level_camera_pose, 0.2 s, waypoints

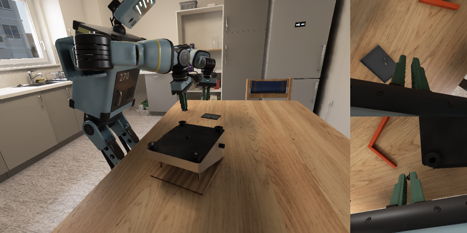R 26 222 755, 7 99 16, -43 17 -89, 8. L 168 272 1050, -12 96 -26, -99 -15 -9, 12. Base. Camera 419, -2 34 94, 100 7 0
R506555439507599516457517411008 L542568513488596474401485491012 B500500500

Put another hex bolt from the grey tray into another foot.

R506559430503600505457506410000 L547574515492598483403489479012
